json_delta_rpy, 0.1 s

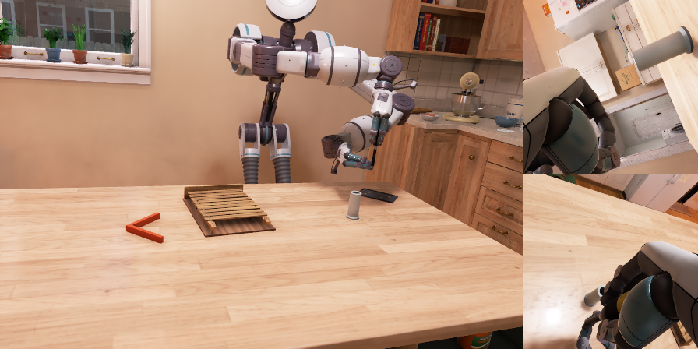R 780 135 270, -14 4 -99, 77 -62 -13, 20, tips 22 39 153, 33 78 154, 9 80 154. L 784 134 164, 77 64 -7, -64 75 -18, 0, tips 25 -50 132, 28 -66 136, 9 -55 83. Base. Camera 2050 -702 539, -91 30 -29, 29 96 8

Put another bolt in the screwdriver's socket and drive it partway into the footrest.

{"right": {"position": {"x": 0.3, "y": 0.1, "z": 0.5}, "grip": 0.04}, "left": {"position": {"x": -1.0, "y": -0.2, "z": -3.6}, "thumb": {"thumb_x": 0.4, "thumb_y": 0.0, "thumb_z": 1.0}}}
